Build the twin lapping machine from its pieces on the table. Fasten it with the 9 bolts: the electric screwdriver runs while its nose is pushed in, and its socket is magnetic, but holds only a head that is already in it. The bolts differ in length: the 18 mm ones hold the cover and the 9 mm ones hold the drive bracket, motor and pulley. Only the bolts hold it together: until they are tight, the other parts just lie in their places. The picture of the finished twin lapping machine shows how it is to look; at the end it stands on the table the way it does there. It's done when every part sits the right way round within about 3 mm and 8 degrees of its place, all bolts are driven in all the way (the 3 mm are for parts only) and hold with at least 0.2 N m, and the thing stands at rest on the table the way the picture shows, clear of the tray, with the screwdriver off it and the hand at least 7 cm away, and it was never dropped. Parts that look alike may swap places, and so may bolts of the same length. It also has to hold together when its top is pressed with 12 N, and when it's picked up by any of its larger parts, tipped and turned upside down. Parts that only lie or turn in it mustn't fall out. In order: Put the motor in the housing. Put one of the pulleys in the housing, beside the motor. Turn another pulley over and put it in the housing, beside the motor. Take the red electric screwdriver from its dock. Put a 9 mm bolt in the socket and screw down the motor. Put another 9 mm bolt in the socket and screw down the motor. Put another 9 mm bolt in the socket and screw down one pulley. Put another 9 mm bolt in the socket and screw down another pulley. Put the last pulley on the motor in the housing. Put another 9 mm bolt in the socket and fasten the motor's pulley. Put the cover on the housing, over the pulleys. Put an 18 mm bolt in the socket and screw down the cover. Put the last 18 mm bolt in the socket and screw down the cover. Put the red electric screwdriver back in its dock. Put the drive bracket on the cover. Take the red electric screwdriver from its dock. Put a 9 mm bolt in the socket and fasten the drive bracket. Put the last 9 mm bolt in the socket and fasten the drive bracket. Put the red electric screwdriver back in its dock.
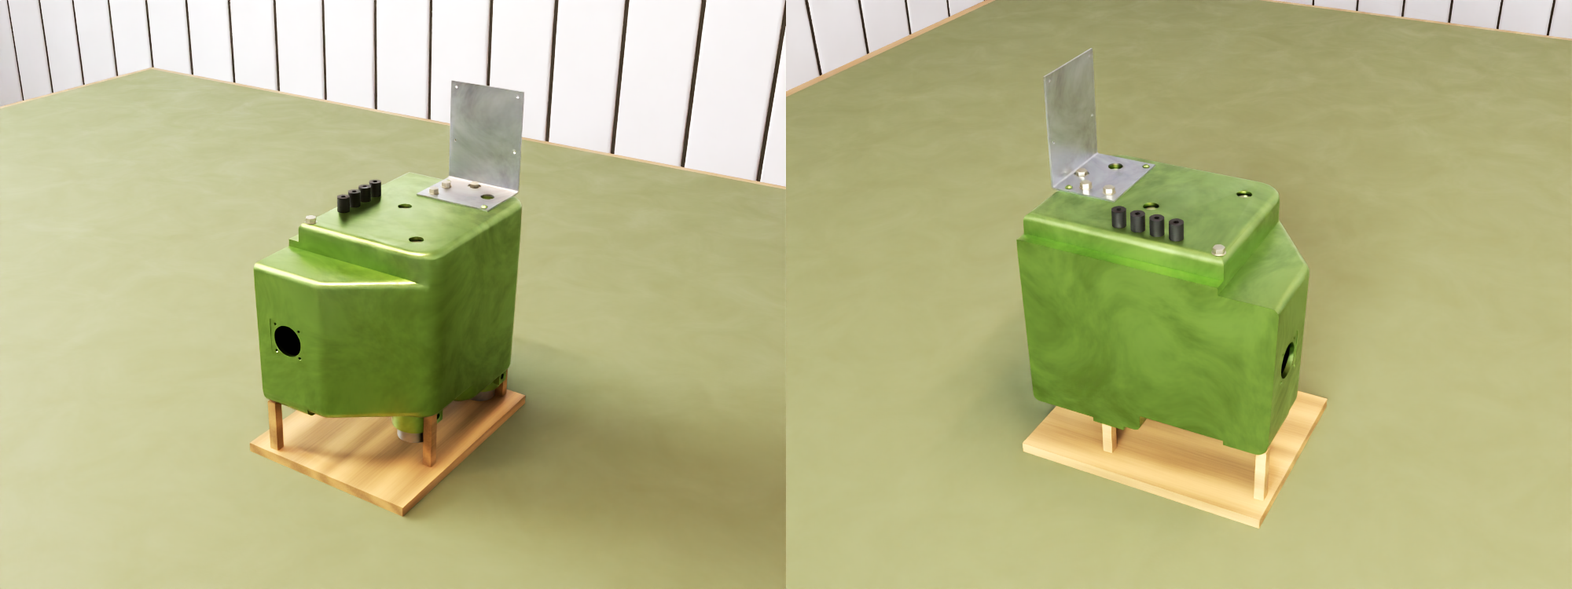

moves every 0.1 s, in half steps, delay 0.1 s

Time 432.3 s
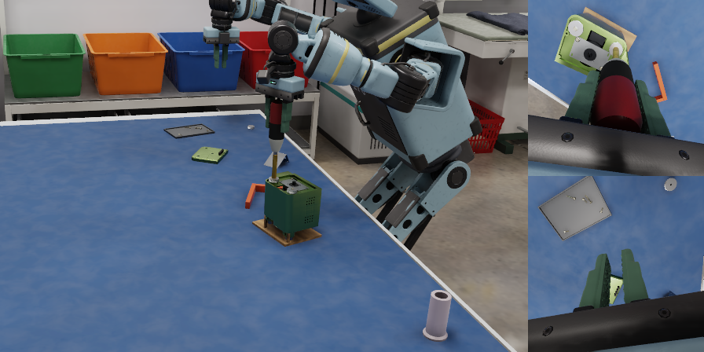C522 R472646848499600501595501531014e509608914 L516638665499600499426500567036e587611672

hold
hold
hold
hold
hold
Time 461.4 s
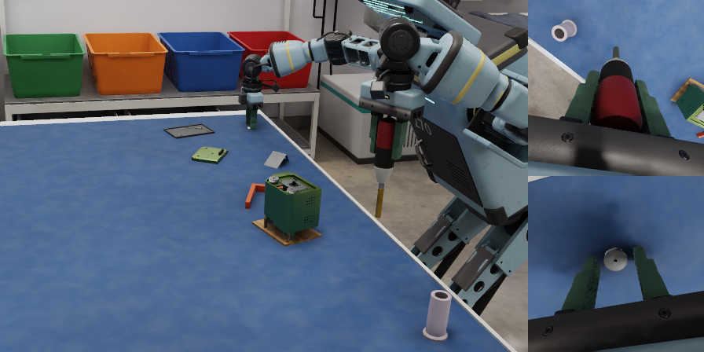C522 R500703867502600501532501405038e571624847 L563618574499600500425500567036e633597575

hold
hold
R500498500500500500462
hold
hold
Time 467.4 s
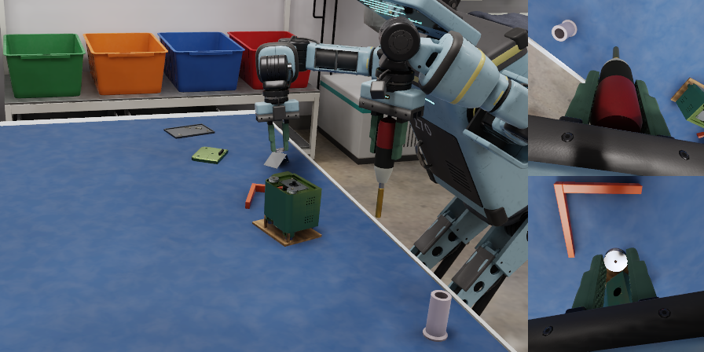C522 R520668710512598484598491517023e529622797 L563618574500600500425500567036e632598575

R513482395492474503500e487488406
R511480396492474503500
R511480396492474503500
R514484396492474503500
R514488406492476503500
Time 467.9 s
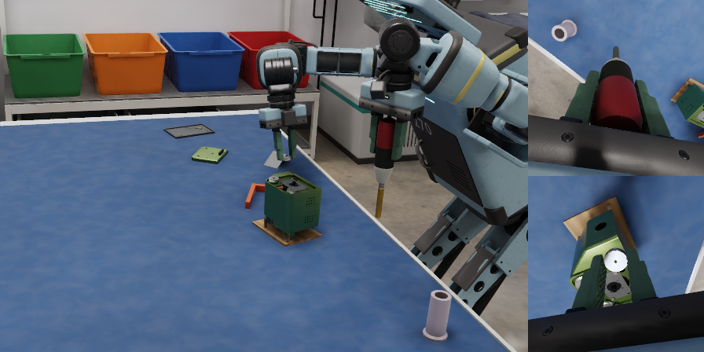C522 R523663681515597481591495542023e526619770 L563618574500600500425500567036e633597575

R513496419492480503500
R510506439492484503500
R505514459494490502500
R502516479498496501500
R503516493500498500500
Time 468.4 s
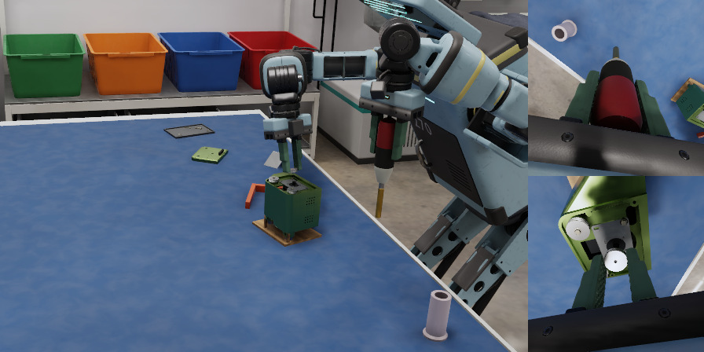C522 R526663664516596478583499555023e529620752 L564618574499600500425500567036e633597575

R501510502
R500504503
hold
hold
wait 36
R503502498
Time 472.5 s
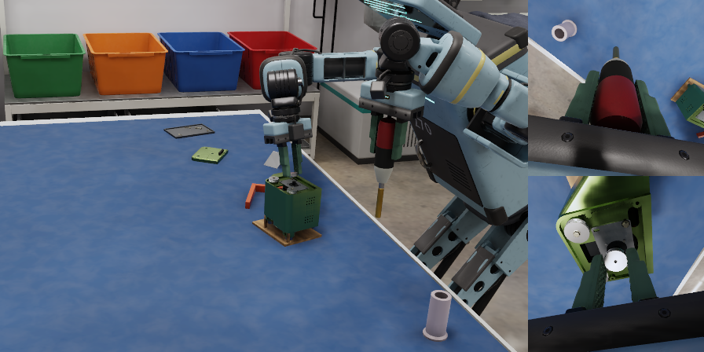C522 R526666663516596478583499556023e529621751 L563618574499600500425500567036e633597575

R505506496
R503508498
R502508499
R500506500
R500506500
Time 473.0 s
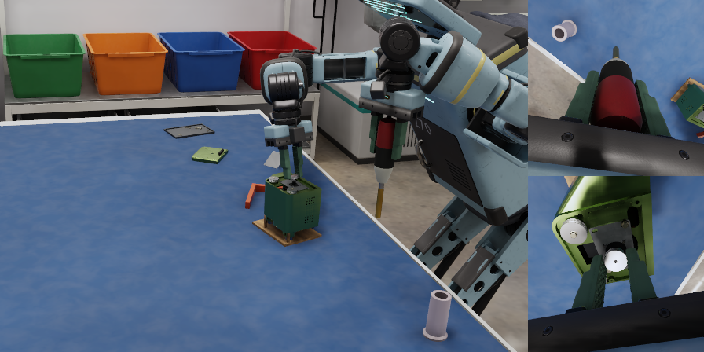C522 R527667662516596478583499556023e529622750 L563618574499600500425500567036e633597575

R502506499
R502506499
R500506500
R500506500
R500504500
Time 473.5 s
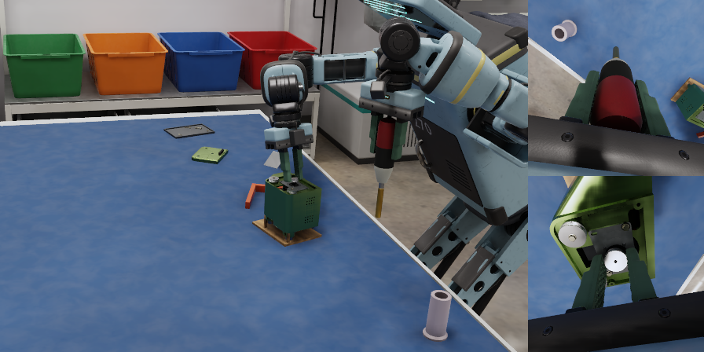C522 R527669662516596478583499556023e529623750 L563618574499600500425500567036e633597575

R500500500
hold
hold
hold
hold
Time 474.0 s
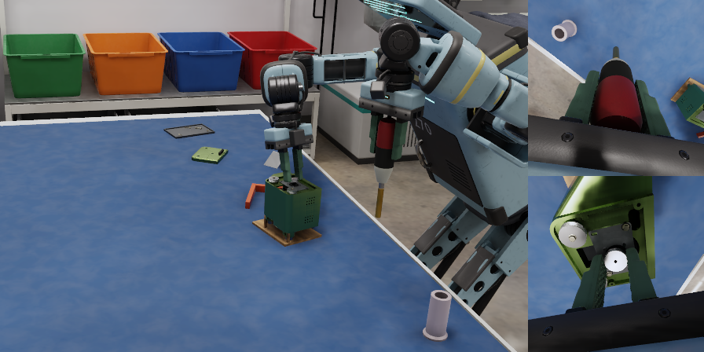C522 R527669662516596478583499556023e529623750 L563618574500600500425500567036e633597575

hold
hold
hold
hold
R502502499
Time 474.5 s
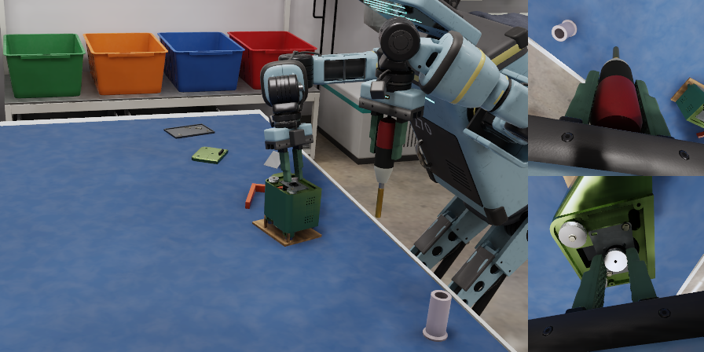C522 R527669662516596478583499556023e529623750 L563618574499600500425500567036e633597575

R503502498
hold
R502500496
R504500495
hold
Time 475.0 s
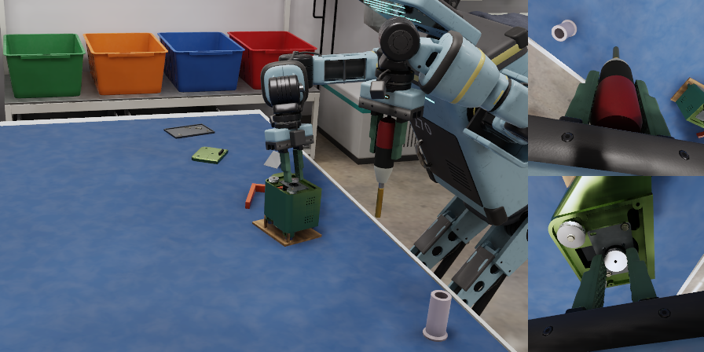C522 R527669662516596479583499556023e529623750 L563618574500600500425500567036e633597575

R503500493
R504500492499500508500
R505502494500504517500
R504502495504504519500
R502502496512502516500
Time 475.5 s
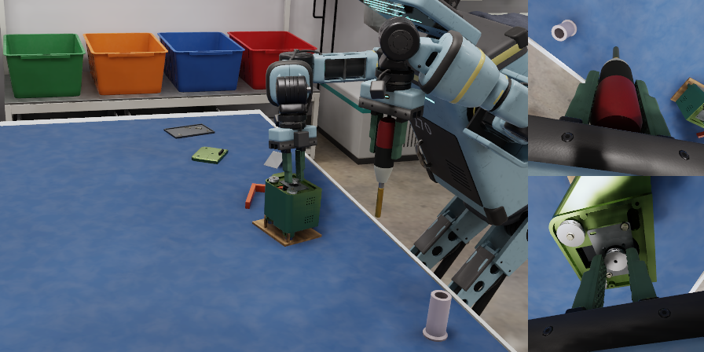C522 R527669662507598480584505554023e529621749 L563618574500600500425500567036e633597575

R502502496514500512500
R502502496514498509500
R502502499511500509500
R502502499510500507500
hold
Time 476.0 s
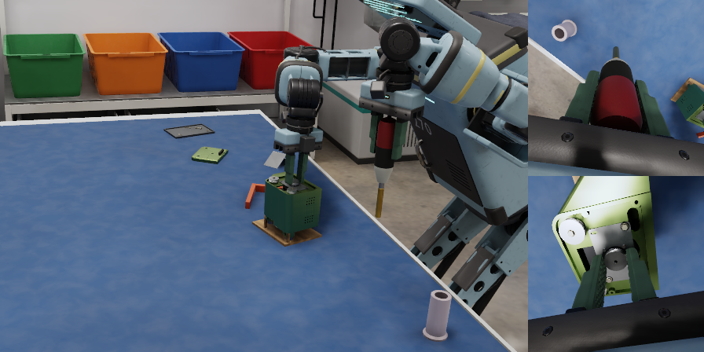C522 R527670662496600493583507555023e532617743 L563618574500600500425500567036e633597575

R500502500501500502500
hold
hold
hold
hold
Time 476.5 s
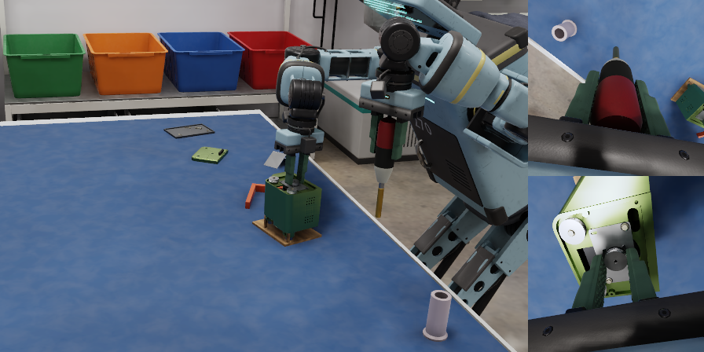C522 R527670662495600495583507555023e532617742 L564618574499600500425500567036e633597575

hold
hold
hold
hold
hold
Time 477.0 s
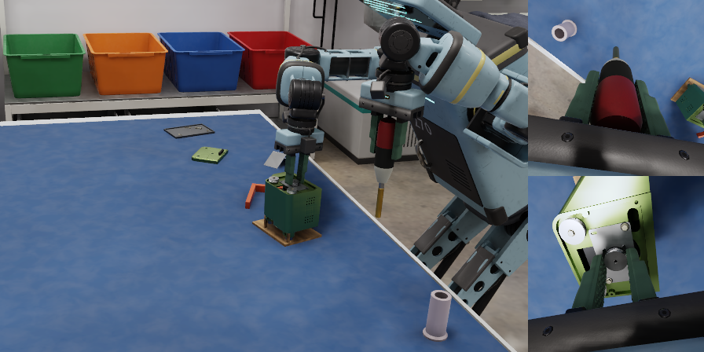C522 R527670662495600495583507555023e532617742 L563618574499600500425500567036e633597575

hold
hold
hold
hold
hold
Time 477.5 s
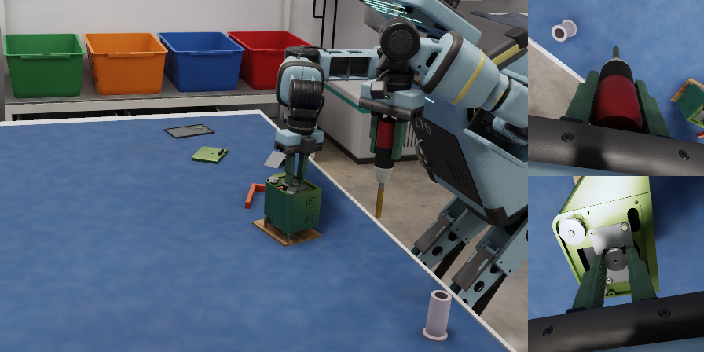C522 R527670662495600495583507555023e532617742 L563618574499600500425500567036e633597575

hold
hold
hold
hold
hold
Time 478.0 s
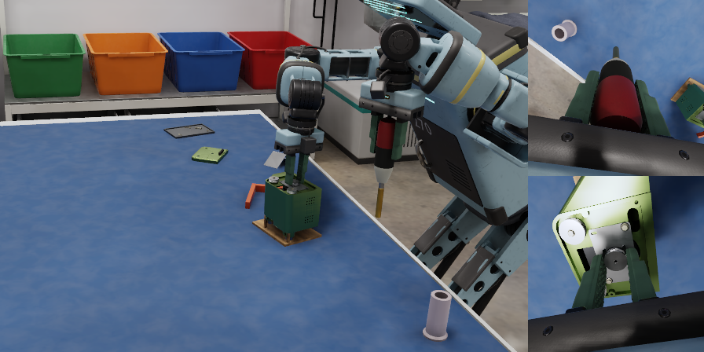C522 R527670662495600495583507555023e532617742 L563618574499600500425500567036e633597575

hold
hold
hold
hold
hold
